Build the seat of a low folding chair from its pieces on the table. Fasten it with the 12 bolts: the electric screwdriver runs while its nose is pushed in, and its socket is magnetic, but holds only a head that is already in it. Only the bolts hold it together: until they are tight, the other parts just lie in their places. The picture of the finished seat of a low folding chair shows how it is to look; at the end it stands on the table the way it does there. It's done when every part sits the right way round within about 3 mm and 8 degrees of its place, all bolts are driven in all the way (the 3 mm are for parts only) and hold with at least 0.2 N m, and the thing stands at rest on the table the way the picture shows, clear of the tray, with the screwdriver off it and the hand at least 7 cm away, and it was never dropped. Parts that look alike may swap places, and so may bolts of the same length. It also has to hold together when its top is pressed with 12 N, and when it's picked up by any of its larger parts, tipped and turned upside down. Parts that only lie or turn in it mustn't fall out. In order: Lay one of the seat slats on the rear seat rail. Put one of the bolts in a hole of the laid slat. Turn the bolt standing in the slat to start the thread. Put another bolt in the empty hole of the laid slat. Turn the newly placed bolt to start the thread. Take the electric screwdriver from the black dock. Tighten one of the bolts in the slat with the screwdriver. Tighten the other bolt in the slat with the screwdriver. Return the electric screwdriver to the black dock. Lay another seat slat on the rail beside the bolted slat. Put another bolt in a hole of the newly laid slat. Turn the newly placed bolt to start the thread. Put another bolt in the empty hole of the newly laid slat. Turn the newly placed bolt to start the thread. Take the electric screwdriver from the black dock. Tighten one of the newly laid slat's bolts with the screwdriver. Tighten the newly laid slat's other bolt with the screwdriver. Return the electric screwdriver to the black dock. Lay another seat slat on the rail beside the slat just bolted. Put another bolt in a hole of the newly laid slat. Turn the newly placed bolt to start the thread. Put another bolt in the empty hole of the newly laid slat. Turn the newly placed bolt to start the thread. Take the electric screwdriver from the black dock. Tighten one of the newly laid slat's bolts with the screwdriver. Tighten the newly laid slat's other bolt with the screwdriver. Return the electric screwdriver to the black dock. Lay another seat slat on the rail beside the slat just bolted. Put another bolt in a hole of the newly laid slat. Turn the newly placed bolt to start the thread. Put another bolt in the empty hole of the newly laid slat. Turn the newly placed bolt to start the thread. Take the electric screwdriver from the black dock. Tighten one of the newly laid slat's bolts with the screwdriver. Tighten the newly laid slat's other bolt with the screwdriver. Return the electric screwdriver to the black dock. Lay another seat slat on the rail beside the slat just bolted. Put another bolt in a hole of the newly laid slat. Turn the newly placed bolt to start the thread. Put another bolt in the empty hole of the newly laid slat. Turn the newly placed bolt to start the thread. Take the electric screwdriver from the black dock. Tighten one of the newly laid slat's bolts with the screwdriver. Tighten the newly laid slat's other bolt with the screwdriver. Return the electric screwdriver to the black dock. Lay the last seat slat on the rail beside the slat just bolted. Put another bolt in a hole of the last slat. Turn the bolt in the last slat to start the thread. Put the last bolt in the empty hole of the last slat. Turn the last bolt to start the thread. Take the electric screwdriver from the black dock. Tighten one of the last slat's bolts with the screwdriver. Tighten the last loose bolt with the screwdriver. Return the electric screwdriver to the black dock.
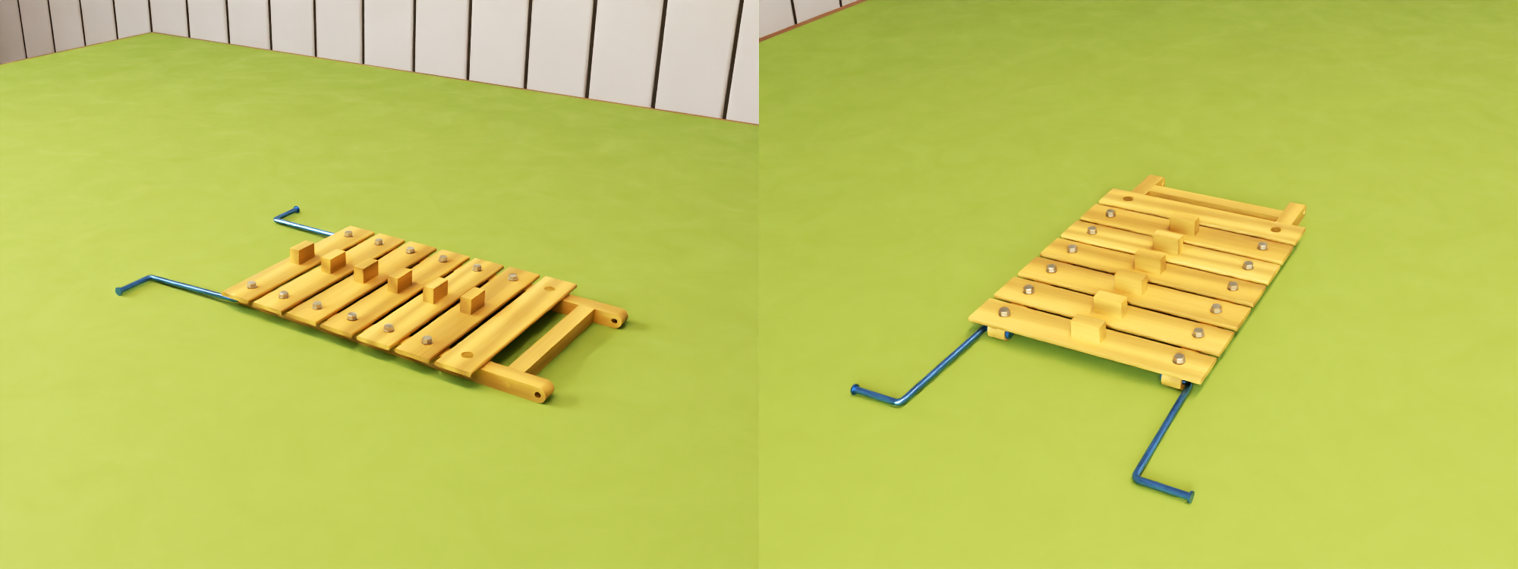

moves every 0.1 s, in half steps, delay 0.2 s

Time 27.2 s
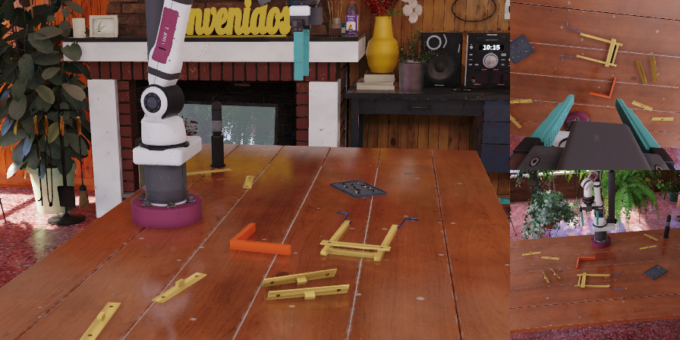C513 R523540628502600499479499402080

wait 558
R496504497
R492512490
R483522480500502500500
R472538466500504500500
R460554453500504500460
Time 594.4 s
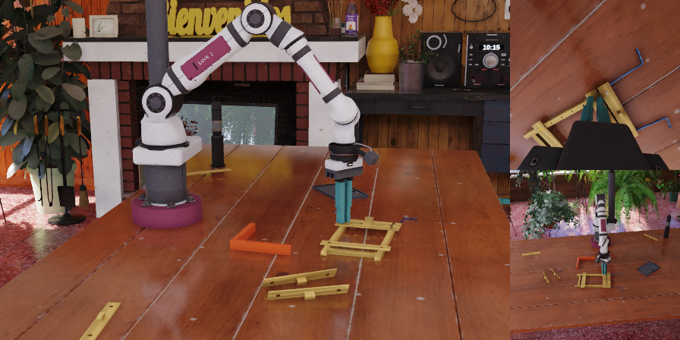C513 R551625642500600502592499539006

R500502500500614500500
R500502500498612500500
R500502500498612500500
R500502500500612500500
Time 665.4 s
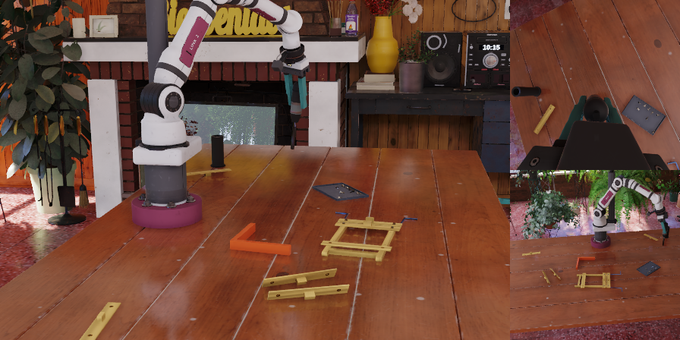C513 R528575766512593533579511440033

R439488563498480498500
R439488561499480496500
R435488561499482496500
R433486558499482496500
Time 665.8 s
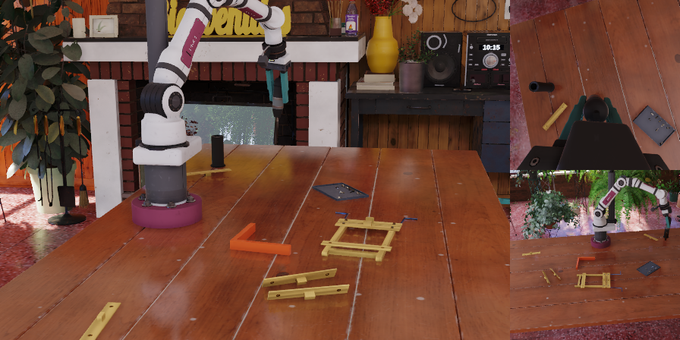C513 R514573780510594532587507452033

R432484556498482498500
R430484554500482498500
R429488551501482496500
R429492549499484496500
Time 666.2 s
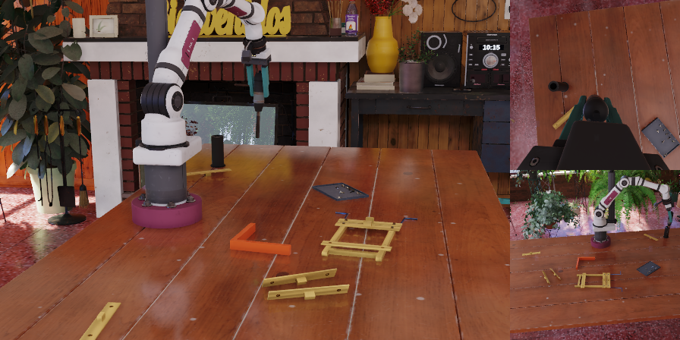C513 R500570792508594532593504464033

R428490547498484498500
R426490544500484498500
R427488541501486496500
R428492537500488498500
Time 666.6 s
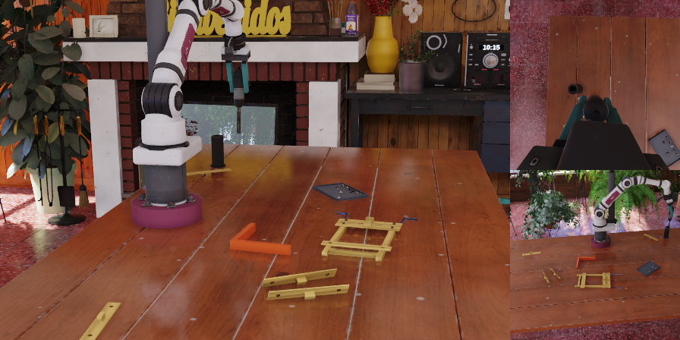C513 R486568801508595532597501474033

R441498531502490498500
R457506524502494498500
R475514513500496500500
R487526506
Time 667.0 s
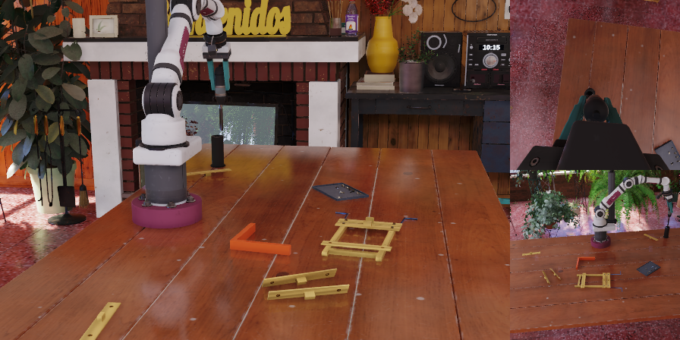C513 R472568809507594533598499482033

R495534503
R500540500
R500546498
R500552498
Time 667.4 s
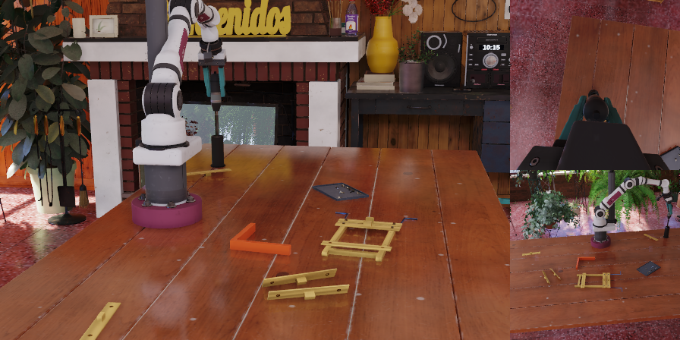C513 R470575810507594532599499483033

R500556498
R502554498
R502546500
R500538500
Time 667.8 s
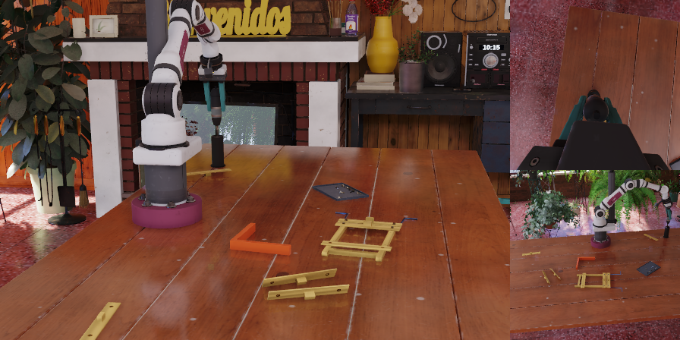C513 R470586810507594532598499483033

R500526500
R502518498
R502512500
R500508500
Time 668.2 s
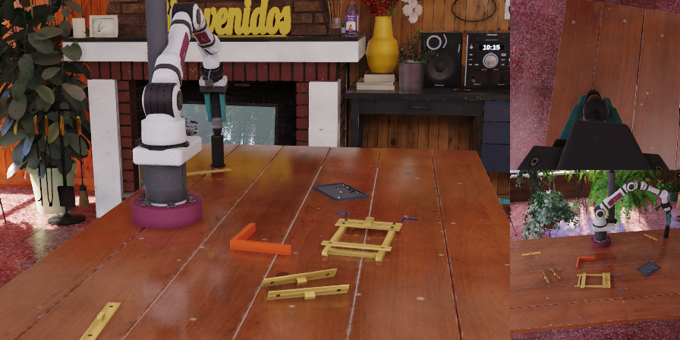C513 R471594810507594533598499483033

R500506498
R500504498
hold
hold
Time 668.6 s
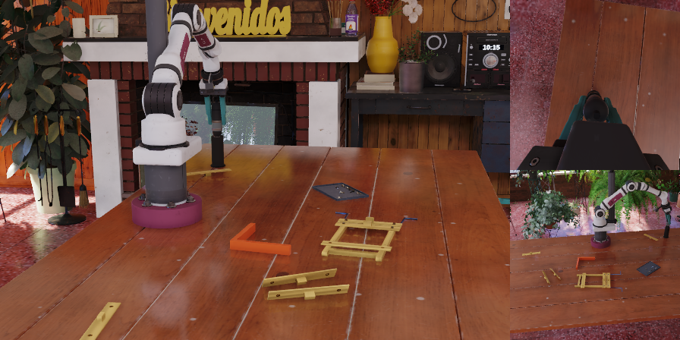C513 R470595810506594533598499483033

hold
hold
hold
R502504498498500500522
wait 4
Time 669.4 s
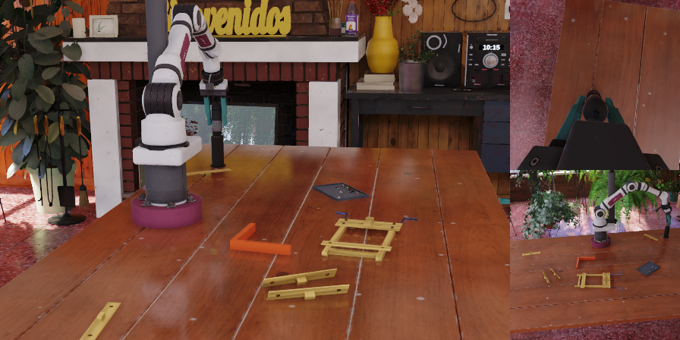C513 R470596810506594533598500483046

hold
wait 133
R500496500
R500486500
R498474500
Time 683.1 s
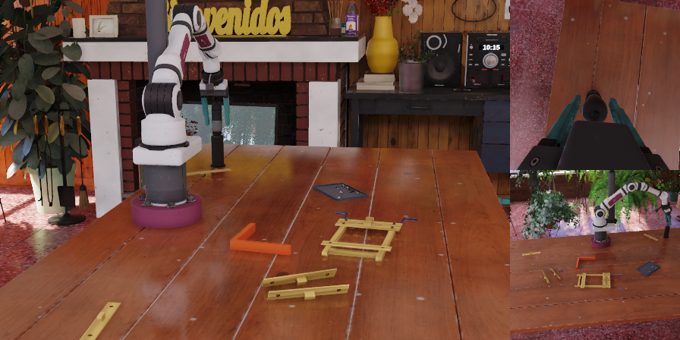C513 R471596810506594532598499483055

R498458502
R498442502
R498426500
R497420495
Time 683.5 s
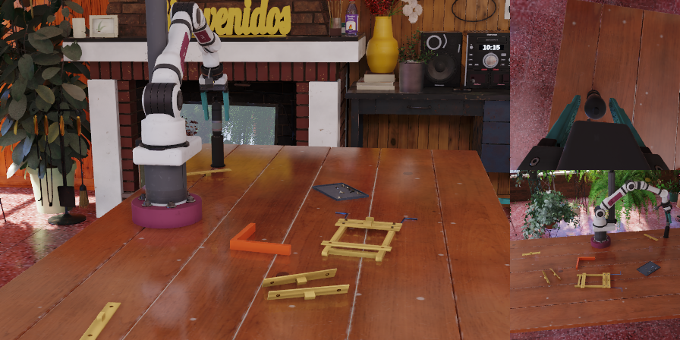C513 R470589810507594532598499483055

R494428489499506504500
R488448477498512512500
R483480464494520519500
R477514453491528523477
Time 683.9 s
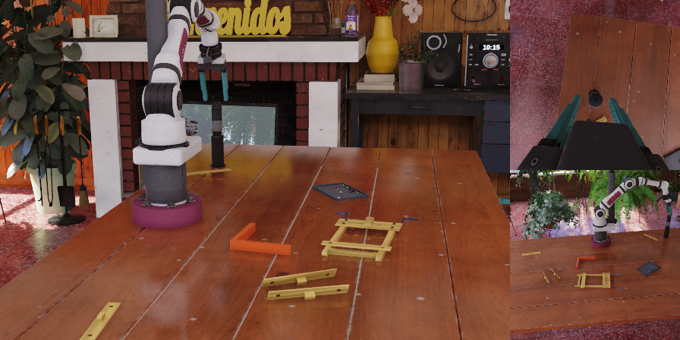C513 R469574809506594532598500481055

R472550444489534526500
R473572440484538527500
R481584439483540525500
R489590443484540521500
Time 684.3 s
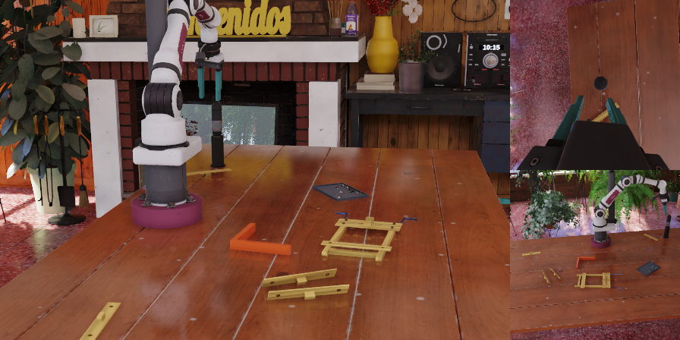C513 R464578798495596527590516459032

R493592444484540519500
R501590445487540516500
R514588452492542511500
R524584460495542505500
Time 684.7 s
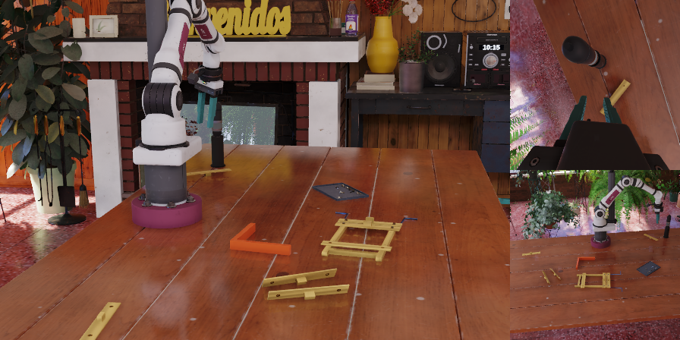C513 R461597786487597518570522432032

R531574469500540502500
R531562480504534499500
R527548487505522497500
R520532494503514496500
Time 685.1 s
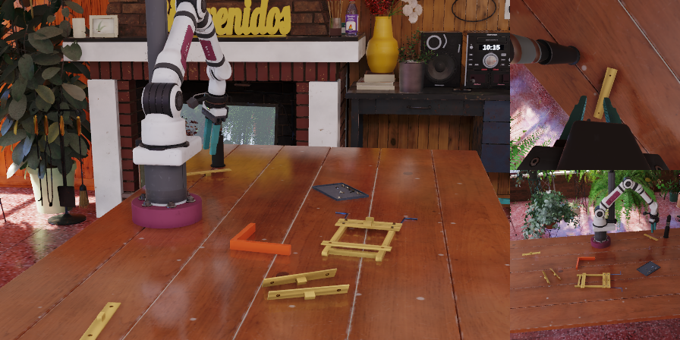C513 R466614778488597521546524414032

R508522500
R502514502
R499508504
R500506502
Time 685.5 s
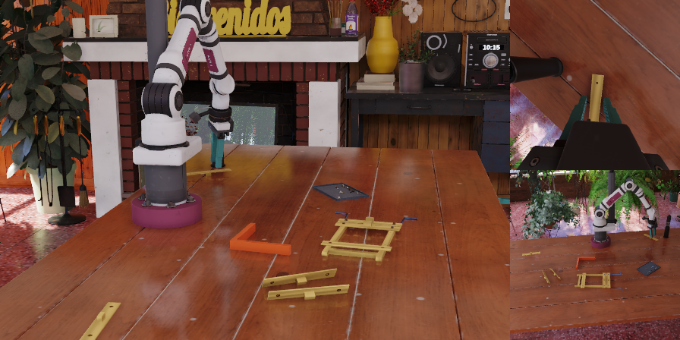C513 R469621778492597523538524411032

hold
hold
hold
hold
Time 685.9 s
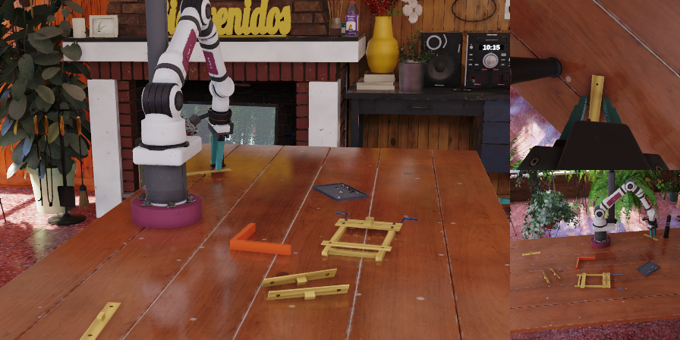C513 R469622778492597523538524411032

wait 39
R500504500
R500508502
R498512502
R497514504
R497516504
R498514502
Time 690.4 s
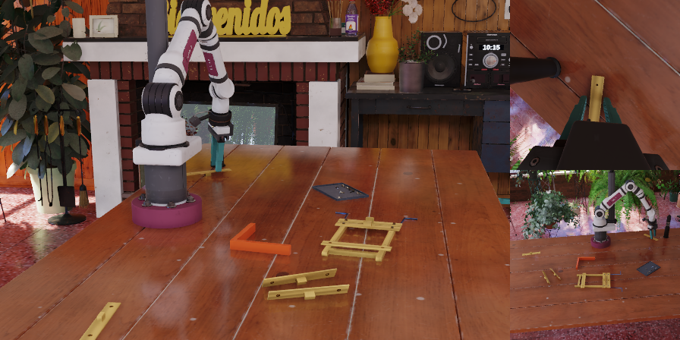C513 R469624778492597523538524411032

R498512502
R498508502
hold
R500498502
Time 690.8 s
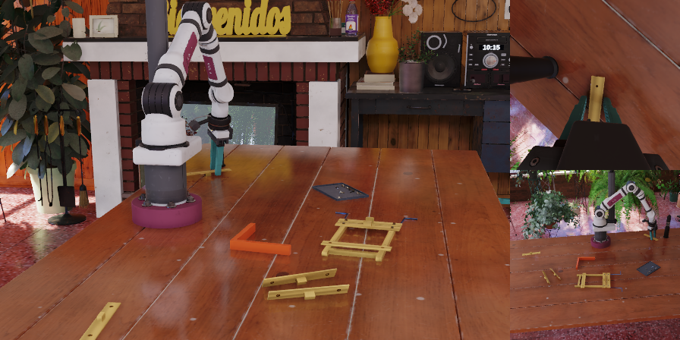C513 R468627779492597523538524411032

R499494506
R498494508
R496494507
R497492505
